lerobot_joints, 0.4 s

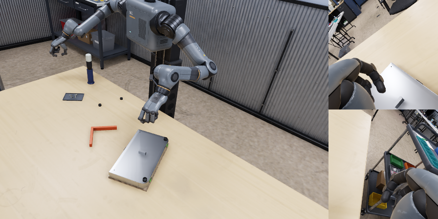R joints -30 77 0 120 35 -43 53, 453 -465 134, 1 0 -100, 97 -23 1, 15, tips 17 25 107, 26 68 109, 6 43 75, -13 41 67. L joints -29 42 24 128 39 -70 21, 396 502 184, -1 -1 -100, -95 -30 1, 15, tips 17 -25 107, 26 -68 109, 6 -44 75, -13 -41 66. Torso joints 699. Base. Camera 924 1167 848, -55 -60 -57, -77 63 9
{"right_j1.pos": -30.1, "right_j2.pos": 76.8, "right_j3.pos": 0.0, "right_j4.pos": 119.7, "right_j5.pos": 35.2, "right_j6.pos": -42.6, "right_j7.pos": 53.0, "right_grip.pos": 15, "right_thumb_x.pos": 17.3, "right_thumb_y.pos": 24.5, "right_thumb_z.pos": 107.4, "right_index_x.pos": 25.9, "right_index_y.pos": 68.1, "right_index_z.pos": 109.2, "right_middle_x.pos": 5.6, "right_middle_y.pos": 43.5, "right_middle_z.pos": 74.9, "right_ring_x.pos": -13.1, "right_ring_y.pos": 40.6, "right_ring_z.pos": 66.8, "left_j1.pos": -29.2, "left_j2.pos": 41.7, "left_j3.pos": 24.4, "left_j4.pos": 128.2, "left_j5.pos": 38.8, "left_j6.pos": -70.3, "left_j7.pos": 20.5, "left_grip.pos": 16, "left_thumb_x.pos": 16.7, "left_thumb_y.pos": -24.5, "left_thumb_z.pos": 107.2, "left_index_x.pos": 25.9, "left_index_y.pos": -68.3, "left_index_z.pos": 108.7, "left_middle_x.pos": 5.6, "left_middle_y.pos": -43.7, "left_middle_z.pos": 74.7, "left_ring_x.pos": -13.1, "left_ring_y.pos": -40.6, "left_ring_z.pos": 66.4, "t1.pos": 698.7, "forward.pos": 0.0, "left.pos": 0.0, "turn_left.pos": 0.0}

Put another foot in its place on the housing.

{"right_j1.pos": -31.6, "right_j2.pos": 77.7, "right_j3.pos": 1.1, "right_j4.pos": 119.8, "right_j5.pos": 36.1, "right_j6.pos": -42.3, "right_j7.pos": 53.2, "right_grip.pos": 15, "right_thumb_x.pos": 17.2, "right_thumb_y.pos": 24.3, "right_thumb_z.pos": 107.5, "right_index_x.pos": 25.6, "right_index_y.pos": 68.1, "right_index_z.pos": 109.1, "right_middle_x.pos": 5.6, "right_middle_y.pos": 43.5, "right_middle_z.pos": 75.0, "right_ring_x.pos": -13.2, "right_ring_y.pos": 40.6, "right_ring_z.pos": 66.7, "left_j1.pos": -28.5, "left_j2.pos": 42.2, "left_j3.pos": 23.8, "left_j4.pos": 128.2, "left_j5.pos": 38.9, "left_j6.pos": -70.6, "left_j7.pos": 20.5, "left_grip.pos": 16, "left_thumb_x.pos": 16.8, "left_thumb_y.pos": -25.2, "left_thumb_z.pos": 107.2, "left_index_x.pos": 25.7, "left_index_y.pos": -68.4, "left_index_z.pos": 108.7, "left_middle_x.pos": 5.6, "left_middle_y.pos": -43.7, "left_middle_z.pos": 74.3, "left_ring_x.pos": -13.3, "left_ring_y.pos": -40.3, "left_ring_z.pos": 65.8, "t1.pos": 697.7, "forward.pos": 0.0, "left.pos": 0.0, "turn_left.pos": 0.0}
